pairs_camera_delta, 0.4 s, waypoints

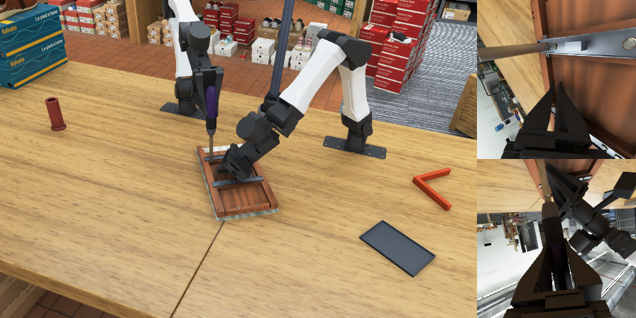R -75 -125 1095, 28 85 -44, 94 -16 29, 27. L -53 29 1135, -74 58 35, 67 66 33, 8. Camera 725, 3 -81 -59

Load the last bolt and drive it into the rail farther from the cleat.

R: position x=+0 y=-1 z=+0 rotation rx=+0.0 ry=+0.1 rz=+0.0 grip=-10 | L: position x=+0 y=+0 z=+0 rotation rx=+0.0 ry=-0.1 rz=+0.0 grip=+1
